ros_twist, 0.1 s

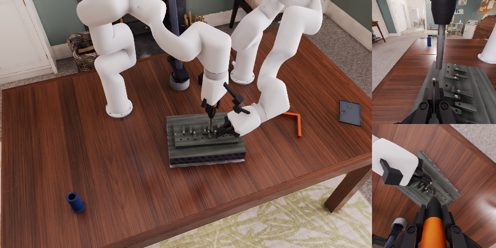R 449 -34 1064, 1 1 -100, 53 -85 0, 30. L 458 12 907, -1 -96 -27, -100 1 0, 2. Camera 1114 -388 1861, -60 23 -77, 35 94 1

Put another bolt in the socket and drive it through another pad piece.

right_twist: {linear: {x: 0.000, y: 0.000, z: 0.000}, angular: {x: 0.00, y: 0.00, z: 0.00}}
right_gripper: {position: 0.000}
left_twist: {linear: {x: -0.002, y: -0.035, z: -0.003}, angular: {x: 0.00, y: 0.00, z: 0.00}}
left_gripper: {position: 0.000}
